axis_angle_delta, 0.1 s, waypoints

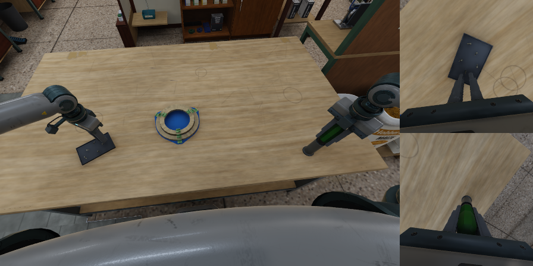R 377 -521 122, 0 0 -100, -91 -41 -1, 34. L 528 384 33, 0 0 -100, 51 86 0, 16. Camera 120 -8 700, 50 -6 -86, -11 -99 0

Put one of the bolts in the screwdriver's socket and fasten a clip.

right position: -0.1 0.0 0.0; rotation: -0.69 -0.15 0.71 0.2; gripper: 2.4
left position: 0.0 -0.1 -0.9; rotation: 0.17 0.50 0.85 0.7; gripper: 1.0
